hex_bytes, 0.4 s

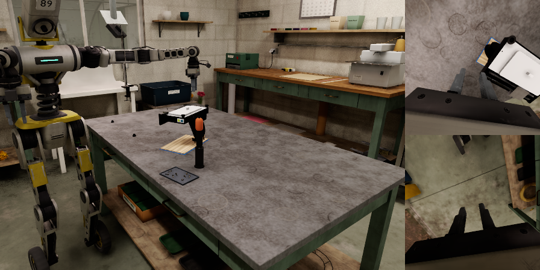R -643 285 994, -1 100 1, 88 0 47, 30. L -47 299 1716, 2 100 0, -21 0 -98, 33. Base. Camera 1336, 0 32 95, 100 0 0

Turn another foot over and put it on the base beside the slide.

7D28C280280580A797B957536F47FF80880279DB43800800A22
